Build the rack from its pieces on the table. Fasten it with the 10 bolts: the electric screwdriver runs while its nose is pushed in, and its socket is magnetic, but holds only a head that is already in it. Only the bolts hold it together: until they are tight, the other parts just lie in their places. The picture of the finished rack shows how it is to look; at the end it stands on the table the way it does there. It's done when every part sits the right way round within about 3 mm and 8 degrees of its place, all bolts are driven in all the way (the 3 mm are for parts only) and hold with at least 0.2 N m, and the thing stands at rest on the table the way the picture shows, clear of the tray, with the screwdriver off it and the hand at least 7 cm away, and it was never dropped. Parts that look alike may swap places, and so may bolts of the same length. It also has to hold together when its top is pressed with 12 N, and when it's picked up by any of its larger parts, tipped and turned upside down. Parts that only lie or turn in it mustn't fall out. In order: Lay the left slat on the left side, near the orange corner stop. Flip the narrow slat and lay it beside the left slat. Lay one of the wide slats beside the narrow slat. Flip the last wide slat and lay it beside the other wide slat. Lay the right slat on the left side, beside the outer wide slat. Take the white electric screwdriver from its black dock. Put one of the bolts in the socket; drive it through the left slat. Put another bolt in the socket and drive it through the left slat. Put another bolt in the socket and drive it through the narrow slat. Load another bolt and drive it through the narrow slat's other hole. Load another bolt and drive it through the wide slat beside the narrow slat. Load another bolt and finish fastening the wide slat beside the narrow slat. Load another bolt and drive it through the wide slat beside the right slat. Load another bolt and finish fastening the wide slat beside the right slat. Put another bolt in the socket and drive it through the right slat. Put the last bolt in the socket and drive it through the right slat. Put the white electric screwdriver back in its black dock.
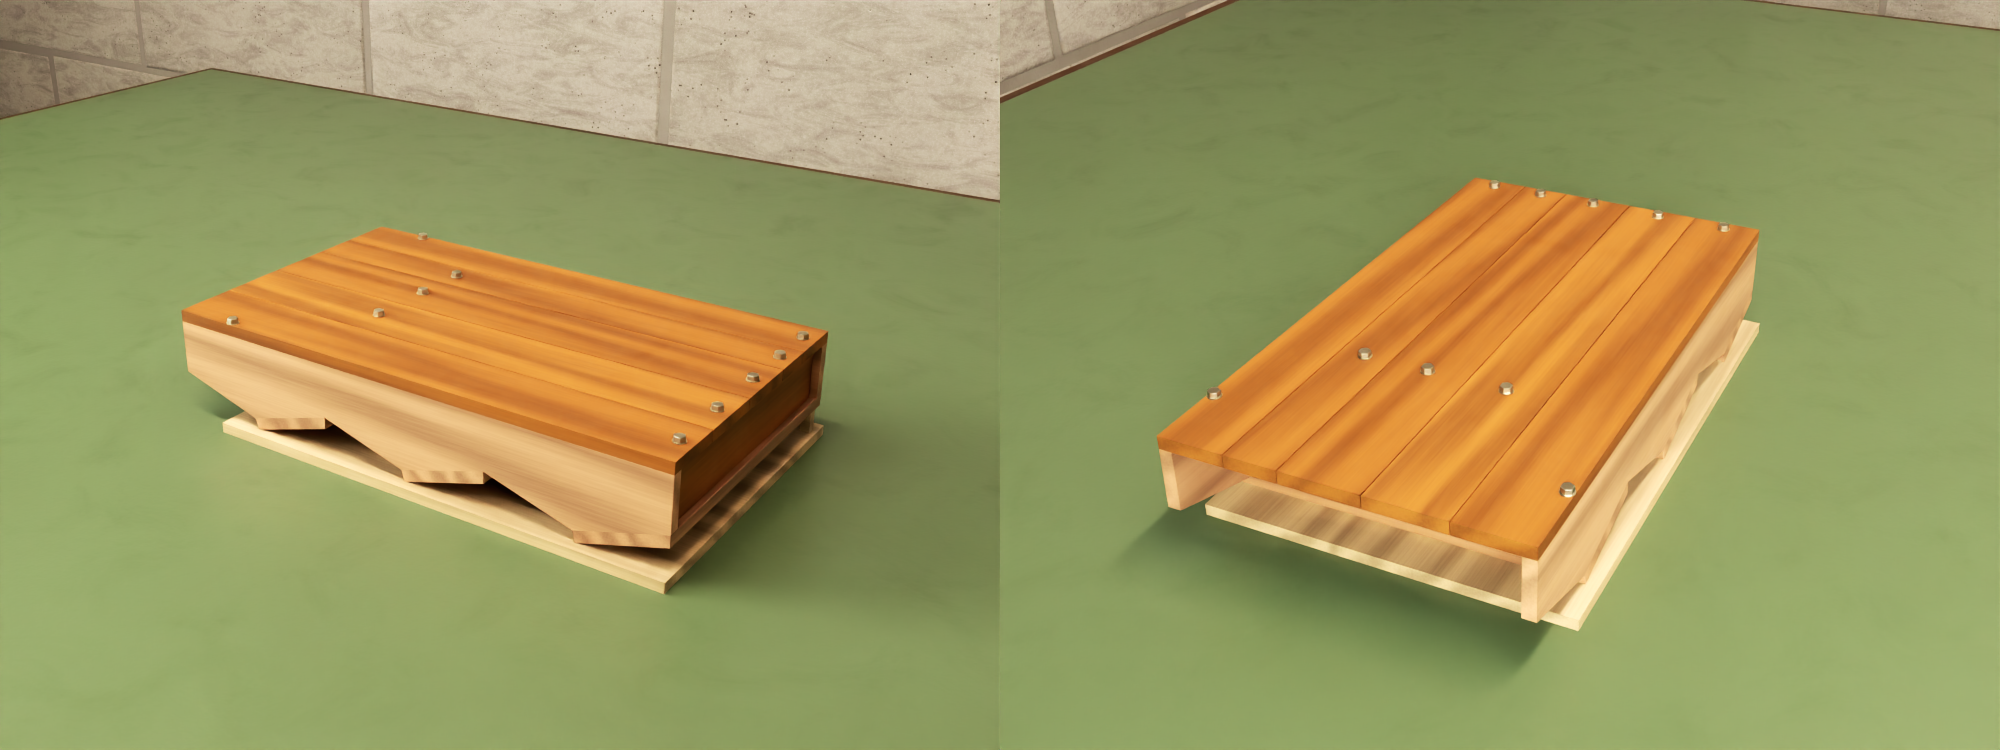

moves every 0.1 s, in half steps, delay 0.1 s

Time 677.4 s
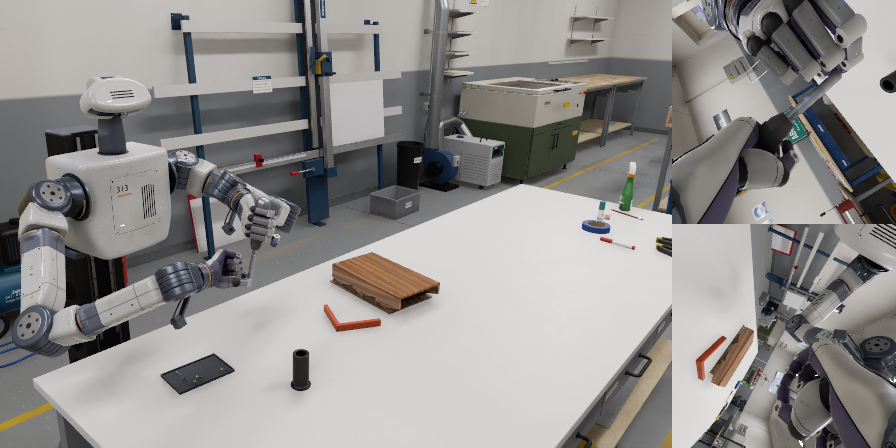C518 R454639564592524532467500594000t519540606i519553607m507544566r490542558l478540553e346656528 L473612562594524476526491596000t535436603i520461566m505463567r491469564l478471563e465633663

L496500516509458502500
L496500516507458504500
L497498518507458504500
L495498518507458504500
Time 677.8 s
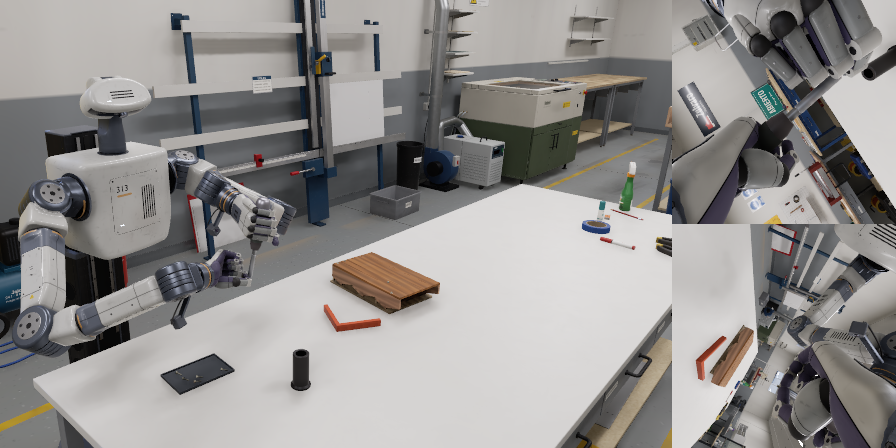C518 R454639564592524532467500594000t519540606i519553607m507544566r490542558l478540553e346656528 L473612567596526504499486599000t535436603i520461566m505463567r491469564l478471563e463630653

L492498517509460502500l500488485
L493498510505472503500r499489491
L495498506502486501500
hold
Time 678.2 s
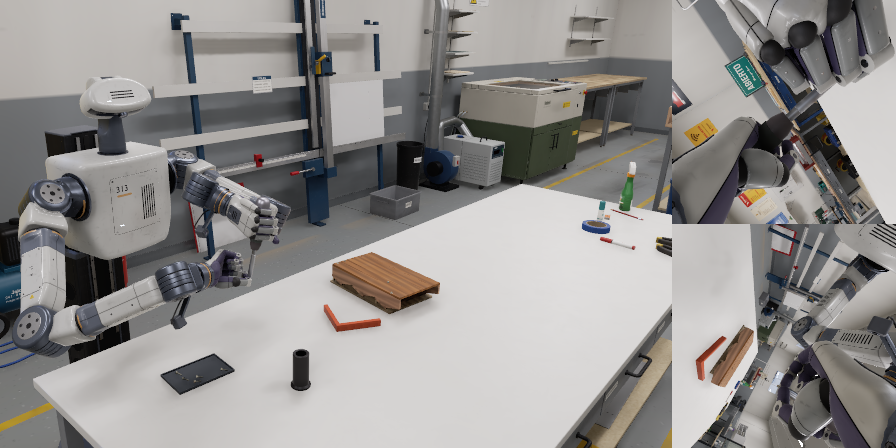C518 R454639564592524532467500594000t518540606i519553607m507544566r490542558l478540553e346656528 L472612570593526527477482596000t535436603i520461566m505463567r491469564l479470563e459627644

hold
L498498501l499489485
hold
hold
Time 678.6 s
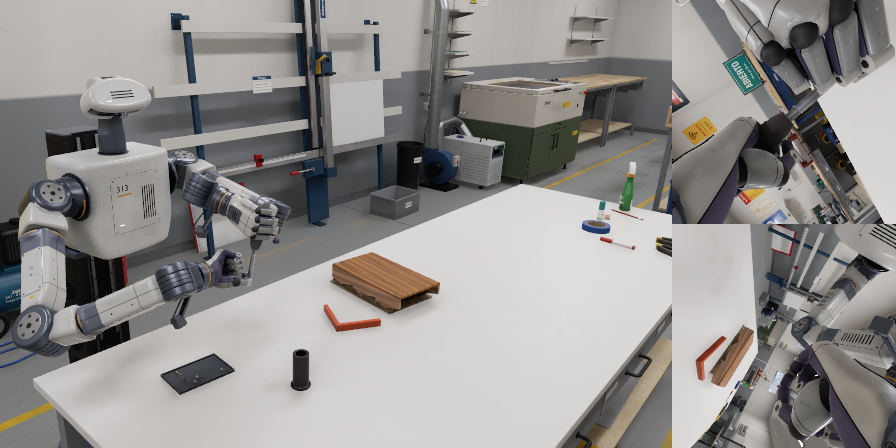C518 R454639564592524532467500594000t518540606i519553607m507544566r490542558l478540553e346656528 L472612571592526528476482595000t535436603i520461566m505463567r491469564l479470563e459626643

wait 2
Rt499501500m500500501r500500501l501500501
Ri500498499 Ll499489485
Rm500500502r500500502
Ri500499499l500500501 Lr499490490
R498504501m500500502r500499501
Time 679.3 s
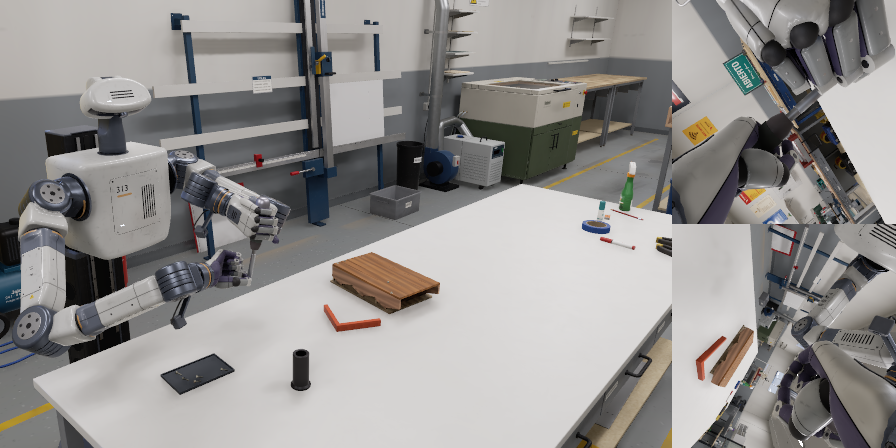C518 R454639564592524532467500594000t518540606i519553607m507544567r490542560l479540554e346656528 L472612570592526528476482595000t535436603i520461566m505463567r491469564l479470563e459626643

R498508501r500499501l500500501
R496516499
R496522499l500499501
R493528498t501500500m499500501r500500501
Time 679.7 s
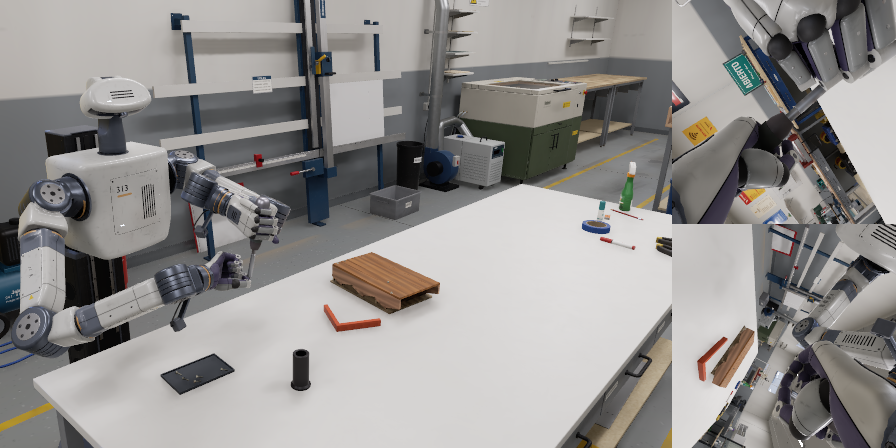C518 R454642564592524532467500594000t517540606i519554607m507544569r490541561l479540555e345657529 L472612571592526528477482595000t535436603i520461566m505463567r491469564l479470563e459626643

R493530498
R495520497i500499500
hold
R500496500
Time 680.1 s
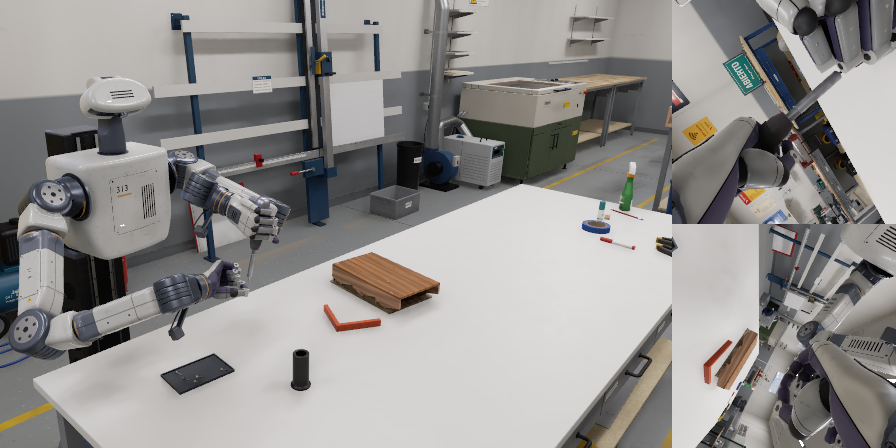C518 R453646563592524532467500594000t518540606i519553607m506544569r490541562l478539556e343659530 L472612570592526528477482596000t535436603i520461566m505463567r491469564l479470563e459626643

Rt500501500m500500501
Lr498490491
hold
hold
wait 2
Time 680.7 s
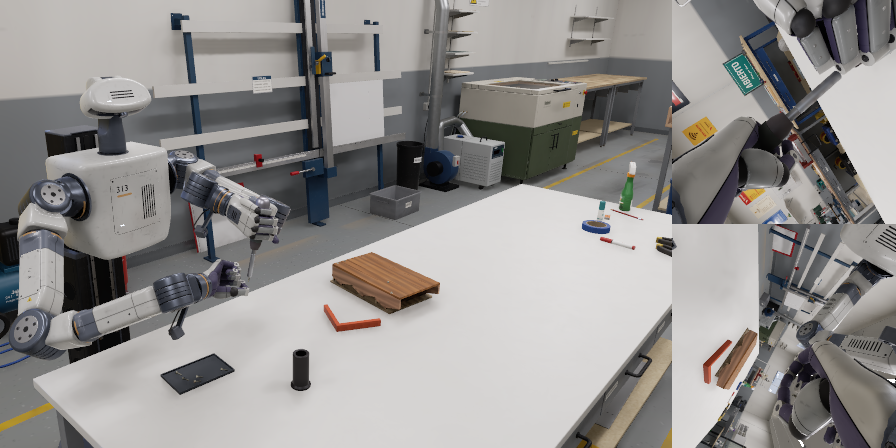C518 R453646563592524532467500594000t518541606i519553607m506544570r490541562l478539556e343659530 L472612571592526528477482596000t535436603i520461566m505463567r491469564l479470563e459626643

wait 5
Lm500492494
hold
hold
Li500494492
Lr499490490
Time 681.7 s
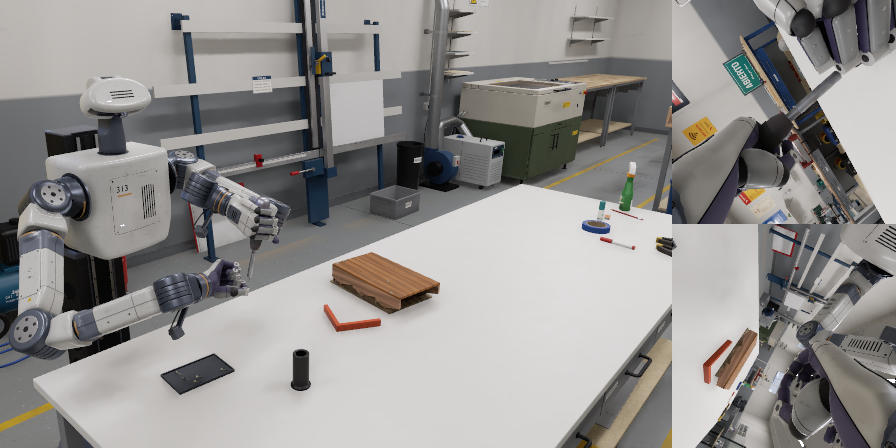C518 R453646563592524532467500594000t518541606i519553607m506544570r490541562l478539556e343659530 L472612571592526528477482596000t535436603i520461566m506463567r491469564l479470563e459626643

hold
hold
hold
Ll498489485
hold
Lm499493493l499489485
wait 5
Lr499490491
hold
Ll500489485
hold
Ll499489485
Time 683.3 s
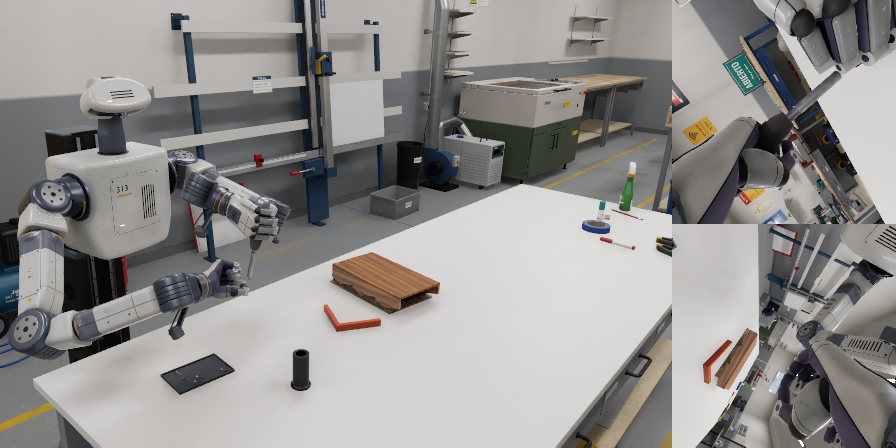C518 R453646563592524532467500594000t518541606i519553607m506544570r490541562l478539556e343659530 L472612571592526528477482596000t535436603i520461566m505463567r491469564l479470563e459626643

hold
hold
Lm500492494
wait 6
Lm500493493
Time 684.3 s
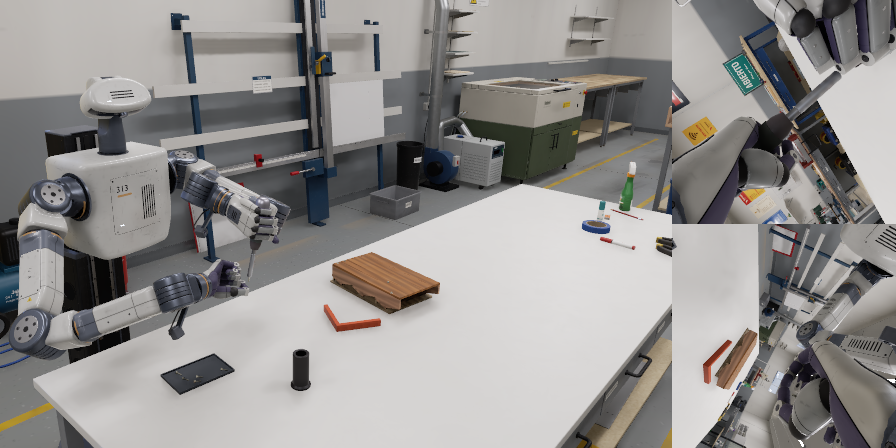C518 R453646563592524532467500594000t518541606i519553607m506544570r490541562l478539556e343659530 L472612571592526528477482596000t535436603i520461566m506463567r491469564l478470563e459626643

hold
hold
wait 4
R498502501 L500496500
R498506499 L501492502l500489484
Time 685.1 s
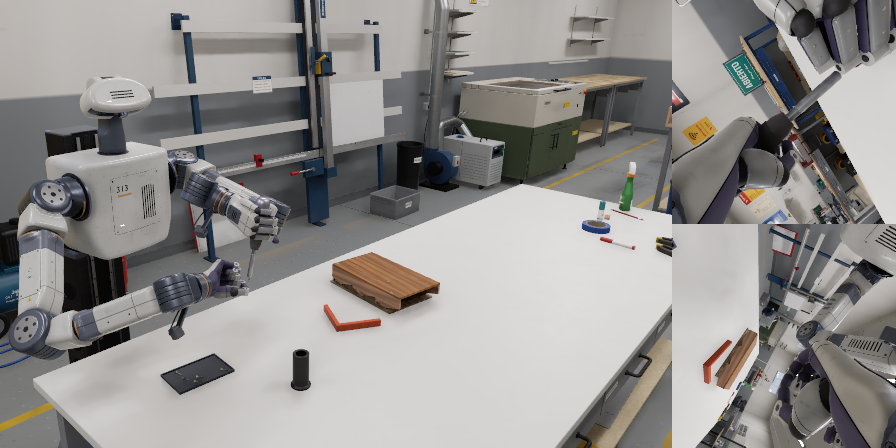C518 R453646563592524532467500594000t518541606i519553607m506544570r490541562l478539556e343659530 L472612571592526528477482596000t535436603i520461566m506463567r491469564l478470563e459626643

R492512494 L503490512500498500500
R484514488 L507490523500496500500r498490491
R474514481496494507500 L516494541500494500500
R465512479492488515500 L526500559500490500500
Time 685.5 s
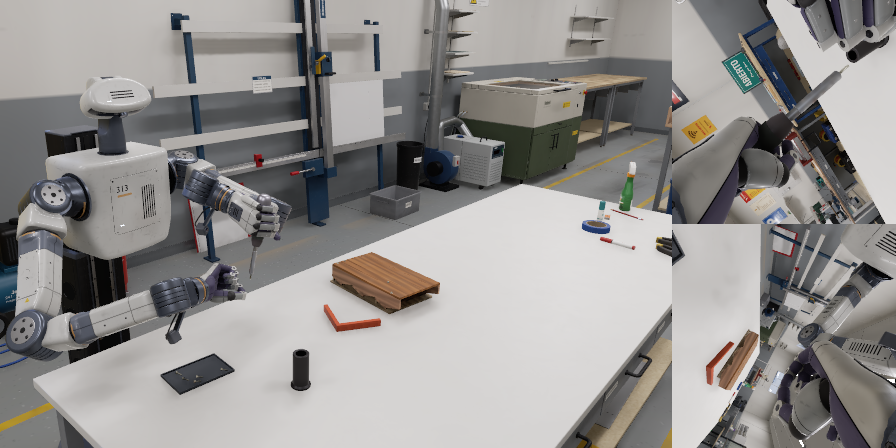C518 R451648562591525532467500594000t518541606i519553607m506544570r490541562l478539556e342660530 L473610573592526529475482595000t535436603i520461566m506463567r491469564l479470563e459626644

R458512479483478528500 L536508581501486498500
R456512484474470541500 L542512594501484498500
R455514488465462550500 L546514601501482498500i501494492e522530577
R458518493455458553500 L546518599501482498500e500566565
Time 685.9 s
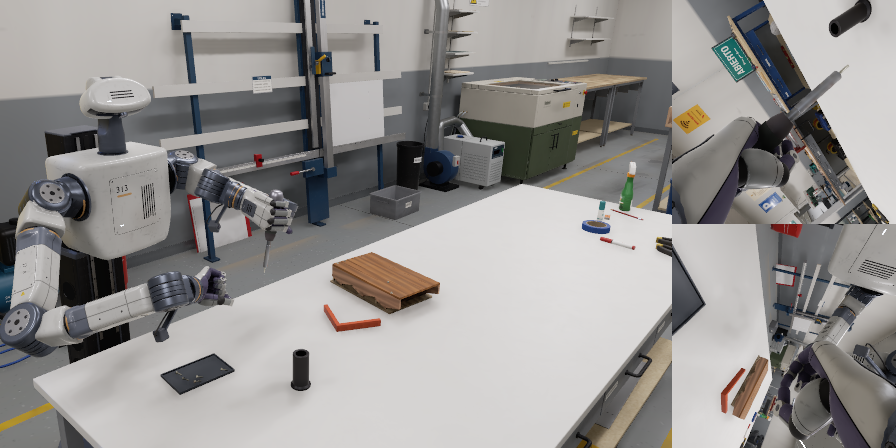C518 R442651558578547541452503588000t518541606i519553607m506544570r490541562l478539556e342653525 L480612589590524537467482592000t535436603i520461566m506463567r491469564l479470563e464628655

R460522499449454552500 L544520600501482498500l499489485e488582560
R463524500444452550500e575416485 L542520602501482498500m499492494e490570565
R463528500438452543500e566398483 L545516606501482498500
R465532500434454538500e556386484 L543516604501482498500i500494492
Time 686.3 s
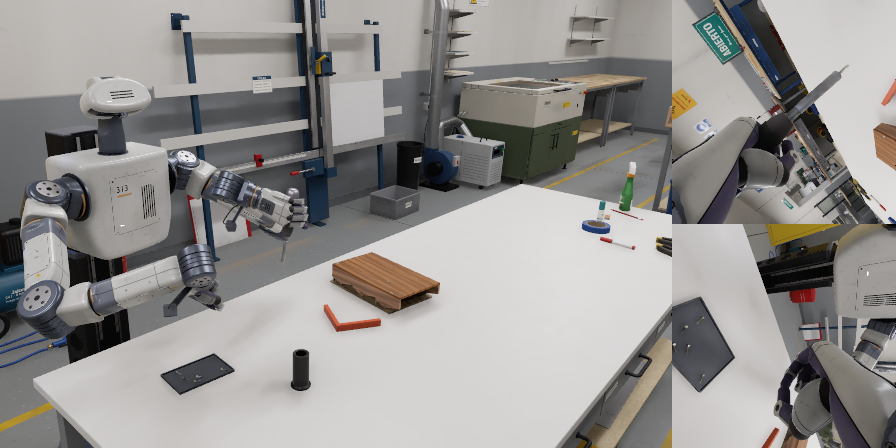C518 R433657557544582537425510566000t518541606i519553607m506544570r490541562l478539556e355639521 L488616610585521548456482588000t535436603i521461566m505463567r491469564l479470563e463641668

R463538500434456530500e550390492 L543516604501482498500r499490491
R462544499434456523500e548396501 L545518604503482497500
R466548497438460516500e542412509 L547516603503482497500
R468554499445466510500e537432514 L545518606501482498500
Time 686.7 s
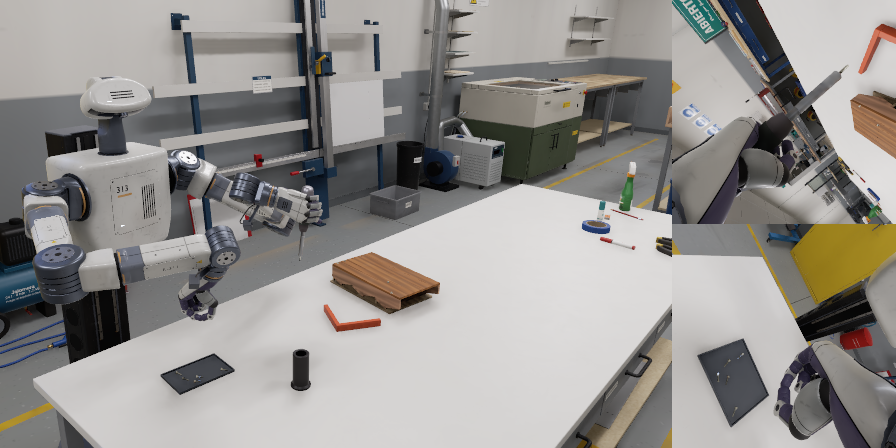C518 R424667556520598501406518530000t518541606i519553607m506544570r490541562l478539556e366613519 L498620633579518559444481581000t535436603i520461566m505463567r491469564l479470563e464644692

R475556501460474505500t499496503i499504503m500500501r500500501l501500501 L545518604501482498500
R483560499476484503500t498484509i497518509m500500502r500500502l500500502e518498511 L542518602502482499500
R491562496488492501500t497474511i497527510m500500502r500499503l500500503 L544518600502482499500e479494594
R495558497t496476508i497526507m500500502r500500502l500500502 L544516600501484498500
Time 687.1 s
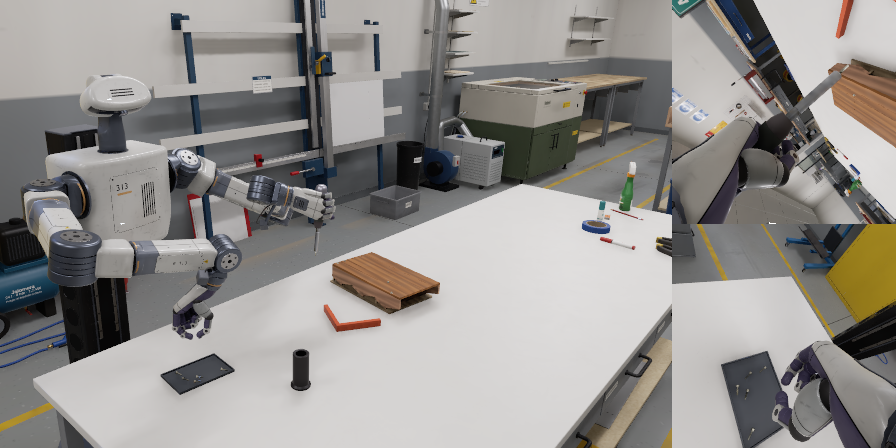C518 R421677555518597484403520514009t516531613i517565614m506544571r490541564l479539557e370610521 L506623652572516567436481574000t535436603i520461566m505463567r491469564l479470563e461643707

R498546501t497482504i499516503m500500503r500500502l500500502 L544518602503484497500
R501532502m500500502 L545514604503484497500m500493493
R501520504 L545516604502482499500
R499510502 L543518604502482499500
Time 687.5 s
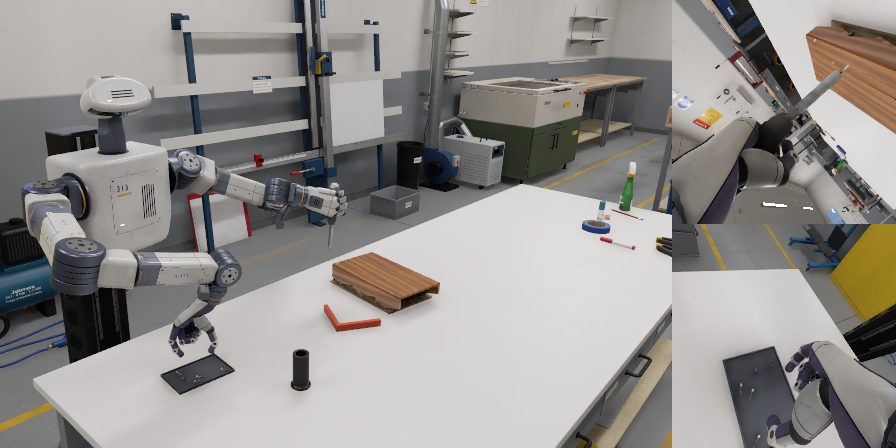C518 R421686555518597483403521513042t513509619i515586619m506544574r490540566l478539560e371615522 L514626672565513575427481566000t535436603i520461566m505463567r491469564l479470563e456639725

Rt501499500 L545520604502482499500
Rt502499499 L545522604502484499500
L544520602502484499500r499490490
R500500500t501500500 L543522596502486499500
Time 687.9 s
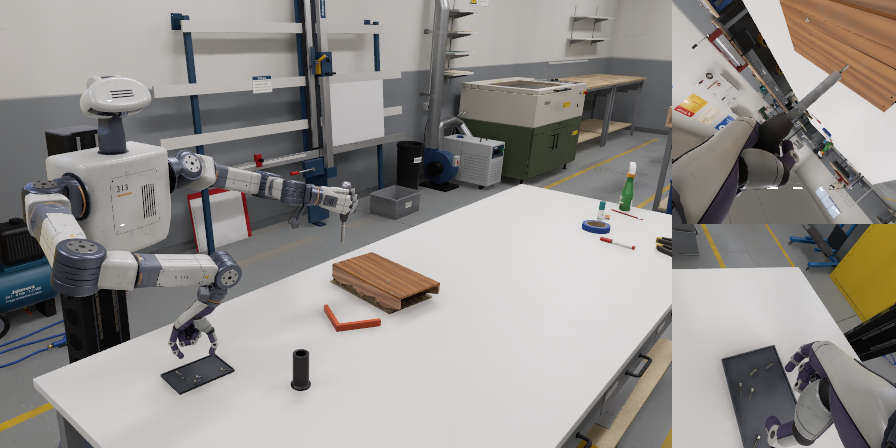C518 R420686555518597483403521513043t515507618i515586619m506544574r490540566l478539560e371615522 L523630693555511583420480556000t535436603i520461566m505463567r491469564l479470563e449631740

L536528579501488498500
L526538561502490499500
L514544535500494500500
L507548517
